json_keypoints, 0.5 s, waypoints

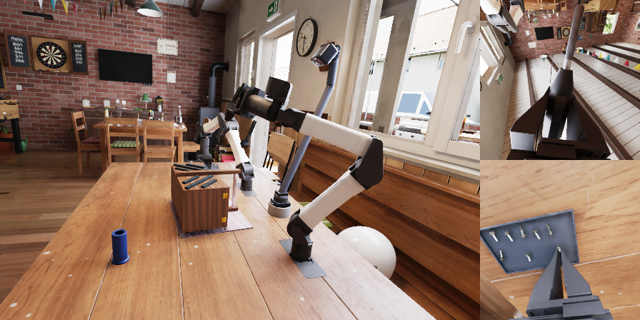R 199 -681 15, 0 0 -100, 6 100 0, 5. L 257 52 441, 35 -92 19, 88 39 26, 34. Camera 474 923 483, -28 -93 -24, -96 27 7
{"right": {"points": [198.2, -681.1, 135.0, 197.9, -693.8, 15.0, 199.4, -668.6, 15.0]}, "left": {"points": [214.8, 162.5, 419.1, 280.9, 63.0, 448.6, 233.1, 41.8, 434.2]}}

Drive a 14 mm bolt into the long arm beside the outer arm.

{"right": {"points": [198.2, -681.1, 135.0, 198.1, -691.2, 15.0, 199.2, -671.2, 15.0]}, "left": {"points": [214.7, 162.3, 418.9, 275.7, 60.6, 446.9, 238.0, 43.9, 435.6]}}
